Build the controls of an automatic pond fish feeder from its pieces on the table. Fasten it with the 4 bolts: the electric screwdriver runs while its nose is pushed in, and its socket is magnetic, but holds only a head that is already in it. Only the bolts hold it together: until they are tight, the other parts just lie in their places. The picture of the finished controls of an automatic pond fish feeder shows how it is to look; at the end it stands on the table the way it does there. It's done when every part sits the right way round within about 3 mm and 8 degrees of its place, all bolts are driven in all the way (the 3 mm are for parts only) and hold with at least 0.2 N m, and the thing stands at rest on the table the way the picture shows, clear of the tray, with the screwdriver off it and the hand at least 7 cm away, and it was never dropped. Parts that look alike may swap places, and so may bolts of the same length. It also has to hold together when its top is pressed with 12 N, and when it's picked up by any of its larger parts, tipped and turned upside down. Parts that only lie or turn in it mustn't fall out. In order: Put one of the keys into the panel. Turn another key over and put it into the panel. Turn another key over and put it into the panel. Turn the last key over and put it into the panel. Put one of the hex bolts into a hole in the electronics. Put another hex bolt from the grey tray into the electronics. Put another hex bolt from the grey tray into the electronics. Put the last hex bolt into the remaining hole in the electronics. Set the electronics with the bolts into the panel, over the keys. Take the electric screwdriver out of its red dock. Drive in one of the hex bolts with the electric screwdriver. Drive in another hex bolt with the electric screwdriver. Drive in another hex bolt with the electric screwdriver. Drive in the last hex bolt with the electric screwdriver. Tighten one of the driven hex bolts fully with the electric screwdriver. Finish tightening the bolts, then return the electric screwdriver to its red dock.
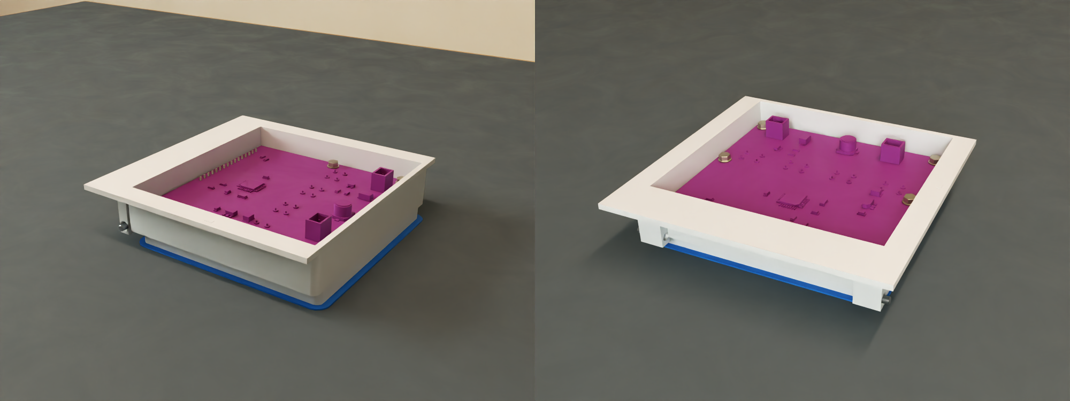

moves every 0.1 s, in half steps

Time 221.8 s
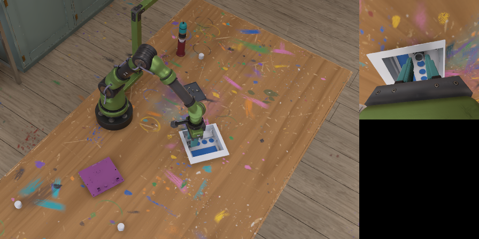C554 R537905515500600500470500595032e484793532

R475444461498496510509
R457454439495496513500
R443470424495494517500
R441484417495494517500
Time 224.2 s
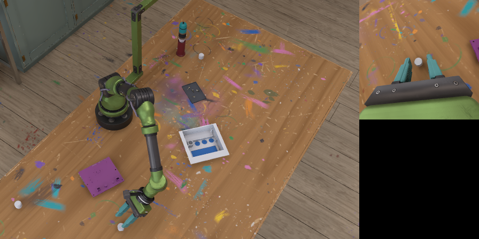C554 R467902418440571463447499585041e484815499

R497528493498500502500
R502516500
hold
hold
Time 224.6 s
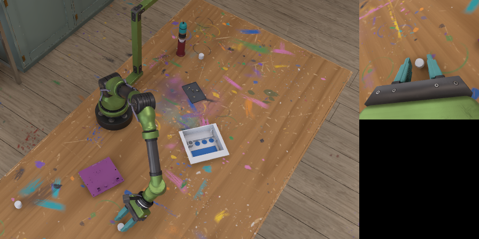C554 R467906417440570462447500585041e485818497

hold
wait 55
R500500500500504500500
R500504500500510500500
R500508498500520500500
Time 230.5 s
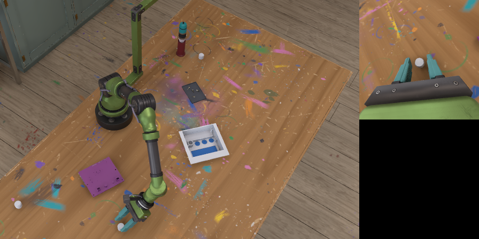C554 R467906417438570466451500587041e486819497

R500514498500532500500
R500516500500538500500
R502516500500540500500
R502514500500534500500
